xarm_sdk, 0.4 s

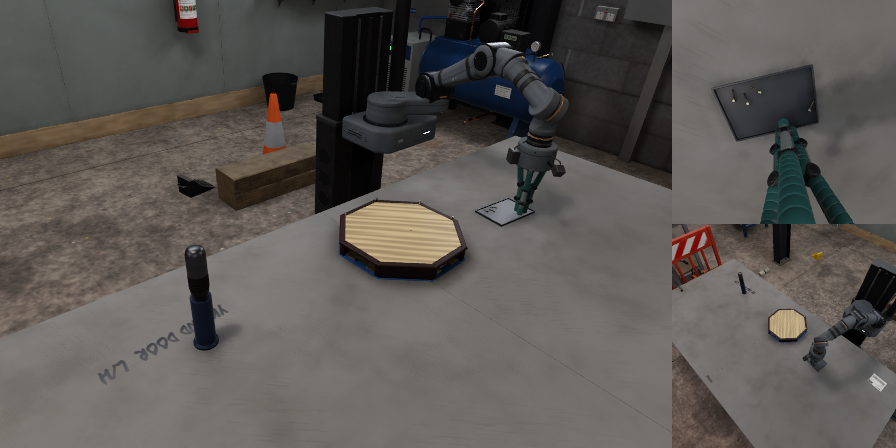R 603 0 26, -1 0 -100, -41 91 0, 6. Base. Camera 1182 -1231 715, -63 58 -52, 66 75 4
arm.set_servo_cartesian([602.6, -0.1, 25.5, -179.9, -0.4, -155.9])
arm.set_gripper_position(41)
base.move(0.0, 0.0, 0.0)

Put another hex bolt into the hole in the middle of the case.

arm.set_servo_cartesian([602.3, -0.5, 33.6, -180.0, -0.4, -155.9])
base.move(0.0, -0.2, 0.0)
